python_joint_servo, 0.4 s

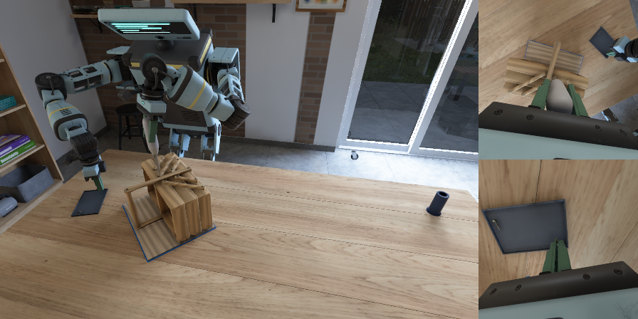R joints 114 31 -117 92 -91 62 -57, 515 -177 793, 0 0 -100, -88 -47 0, 2. L joints 101 23 -46 90 71 -114 15, 564 134 1090, 18 -16 -97, -65 -76 1, 33. Torso joints 426. Base. Camera 1211 565 1468, -82 -18 -54, -21 98 0
right.servo_j([1.989, 0.546, -2.044, 1.603, -1.594, 1.090, -0.998])
right.gripper.move(0.002)
left.servo_j([1.770, 0.396, -0.799, 1.575, 1.236, -1.996, 0.258])
left.gripper.move(0.033)
torso.move(0.426)
base.move(0.000, 0.000, 0.000)

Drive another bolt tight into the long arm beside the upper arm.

right.gripper.move(0.005)
left.servo_j([1.763, 0.398, -0.801, 1.578, 1.232, -1.991, 0.256])
left.gripper.move(0.000)
